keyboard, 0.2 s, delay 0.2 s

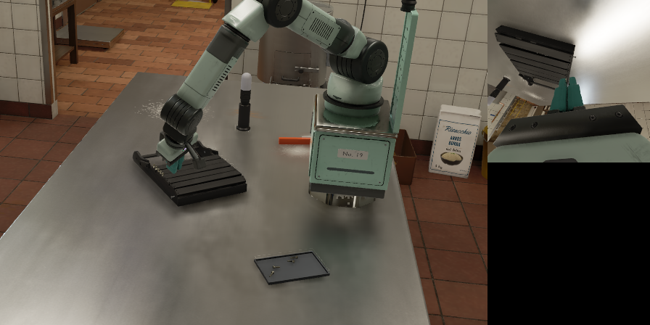R -132 749 1565, -11 83 54, -65 35 -68, 6. Camera 874, 3 42 91, 100 -6 0

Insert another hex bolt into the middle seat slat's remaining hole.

> a9 f14 w27 k5 e16 j5 x2
